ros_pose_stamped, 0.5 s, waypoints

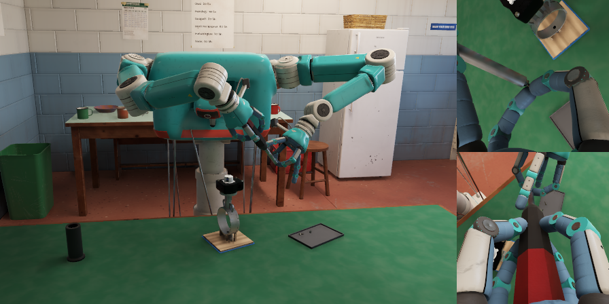R 452 95 341, -46 56 -69, 89 21 -41, 21, tips 0 -17 123, 18 0 122, 0 18 123, -16 0 123. L 380 181 225, 33 -63 -71, -90 -43 -4, 0, tips 0 5 111, 88 0 115, 0 -5 111, -87 0 115. Base. Camera 1522 -62 587, -96 8 -27, 8 100 1
right_pose: {position: {x: 0.4520, y: 0.0954, z: 0.3407}, orientation: {x: -0.625, y: -0.674, z: -0.055, w: 0.390}}
right_gripper: {position: 0.0210}
right_thumb: {thumb_x: 0.0000, thumb_y: -0.0167, thumb_z: 0.1225}
right_index: {index_x: 0.0181, index_y: 0.0000, index_z: 0.1225}
right_middle: {middle_x: 0.0000, middle_y: 0.0177, middle_z: 0.1226}
right_ring: {ring_x: -0.0164, ring_y: 0.0000, ring_z: 0.1227}
left_pose: {position: {x: 0.3796, y: 0.1805, z: 0.2247}, orientation: {x: 0.777, y: -0.500, z: 0.335, w: 0.188}}
left_gripper: {position: 0.0000}
left_thumb: {thumb_x: 0.0000, thumb_y: 0.0052, thumb_z: 0.1108}
left_index: {index_x: 0.0876, index_y: 0.0000, index_z: 0.1155}
left_middle: {middle_x: 0.0000, middle_y: -0.0052, middle_z: 0.1110}
left_ring: {ring_x: -0.0872, ring_y: 0.0000, ring_z: 0.1153}
base: {forward: 0.0000, left: 0.0000, turn_left: 0.000}

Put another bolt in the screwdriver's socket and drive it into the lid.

right_pose: {position: {x: 0.4518, y: 0.0957, z: 0.3411}, orientation: {x: -0.625, y: -0.674, z: -0.056, w: 0.390}}
right_gripper: {position: 0.0062}
right_thumb: {thumb_x: -0.0010, thumb_y: 0.0044, thumb_z: 0.1095}
right_index: {index_x: -0.0119, index_y: -0.0010, index_z: 0.1015}
right_middle: {middle_x: -0.0040, middle_y: -0.0132, middle_z: 0.1026}
right_ring: {ring_x: 0.0141, ring_y: -0.0010, ring_z: 0.1022}
left_pose: {position: {x: 0.3790, y: 0.1789, z: 0.2259}, orientation: {x: 0.776, y: -0.500, z: 0.335, w: 0.188}}
left_thumb: {thumb_x: 0.0000, thumb_y: 0.0038, thumb_z: 0.1105}
left_index: {index_x: 0.0867, index_y: 0.0000, index_z: 0.1158}
left_middle: {middle_x: 0.0000, middle_y: 0.0019, middle_z: 0.1048}
left_ring: {ring_x: -0.0868, ring_y: 0.0000, ring_z: 0.1159}
base: {forward: 0.0001, left: 0.0000, turn_left: 0.000}
